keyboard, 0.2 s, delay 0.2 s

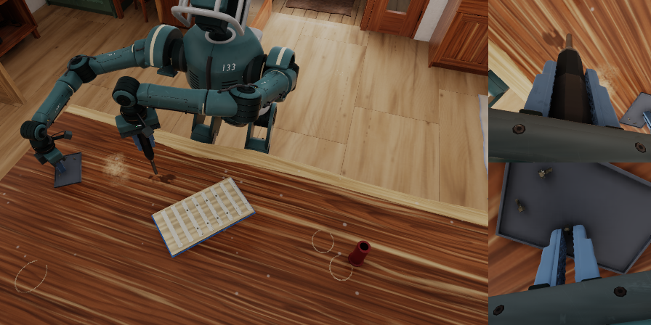R -704 1057 783, 0 100 0, 77 0 -64, 10. L -303 802 682, 0 100 0, -93 0 -37, 28. Base. Camera 1072, -1 80 61, 100 1 0

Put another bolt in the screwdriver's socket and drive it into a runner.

L> x28
